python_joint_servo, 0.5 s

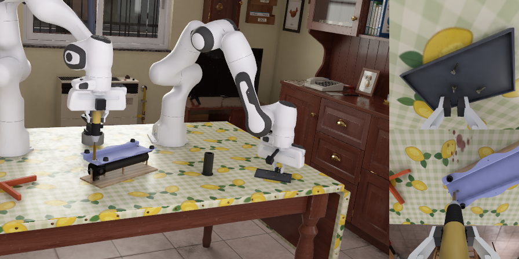R joints 61 -7 -29 140 -4 47 34, 461 -117 242, -1 -1 -100, -1 100 -1, 31. L joints -2 37 -24 120 26 27 72, 558 631 30, -2 4 -100, -89 -46 0, 9. Camera 2086 -572 699, -85 44 -27, 44 89 9
right.servo_j([1.058, -0.117, -0.511, 2.437, -0.076, 0.824, 0.601])
right.gripper.move(0.031)
left.servo_j([-0.036, 0.651, -0.420, 2.102, 0.455, 0.479, 1.258])
left.gripper.move(0.009)

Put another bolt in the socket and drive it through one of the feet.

right.servo_j([1.057, -0.111, -0.513, 2.452, -0.071, 0.792, 0.597])
right.gripper.move(0.000)
